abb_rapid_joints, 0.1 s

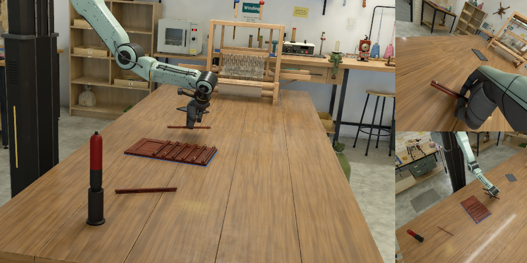R joints 2 36 49 32 -105 -107, 598 71 31, -12 -5 -99, -35 94 -1, 0, tips 22 43 128, 25 70 130, 8 54 76, -14 52 67. Torso joints 672. Base. Camera 1140 -1741 566, -26 93 -28, 96 29 7
MoveAbsJ [2.3,36.4,48.9,31.6,-105.5,-107.3], vmax, fine, tool0;
g_MoveTo 0.0;
Set_thumb [22.3,43.0,127.9];
Set_index [24.6,69.7,130.5];
Set_middle [8.1,53.7,75.9];
Set_ring [-13.7,51.5,67.0];
Set_torso [672.1];
Set_base [0.0,0.0,0.0];

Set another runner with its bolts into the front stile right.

MoveAbsJ [3.9,33.6,56.4,32.8,-107.1,-101.4], vmax, fine, tool0;
Set_thumb [23.3,48.9,125.4];
Set_index [25.5,64.0,127.7];
Set_middle [8.1,53.5,75.6];
Set_ring [-13.7,51.3,66.8];
Set_base [0.2,0.0,0.0];
